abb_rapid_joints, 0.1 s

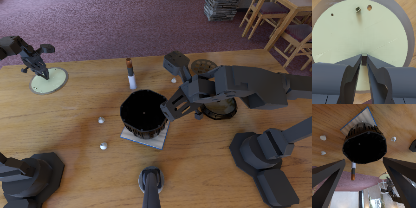R joints 86 -7 89 -22 76 52, 160 -84 300, 39 34 -86, -59 80 5, 66. L joints -3 18 82 0 77 -46, 516 496 139, 6 0 -100, 68 74 4, 8. Head -6 54. Camera -87 -8 659, 58 -6 -81, -11 -99 0
T_ROB_R: MoveAbsJ [86.2,-7.4,89.5,-22.1,75.9,51.9], vmax, fine, tool0;
T_ROB_R: g_MoveTo 66.0;
T_ROB_L: MoveAbsJ [-3.4,18.0,82.0,0.1,76.8,-46.1], vmax, fine, tool0;
T_ROB_L: g_MoveTo 7.6;
Set_head [-6.1,54.1];

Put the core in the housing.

T_ROB_R: MoveAbsJ [88.6,-12.3,96.0,-25.4,71.7,50.7], vmax, fine, tool0;
T_ROB_L: MoveAbsJ [0.9,14.2,85.7,0.1,76.4,-46.2], vmax, fine, tool0;
T_ROB_L: g_MoveTo 2.6;
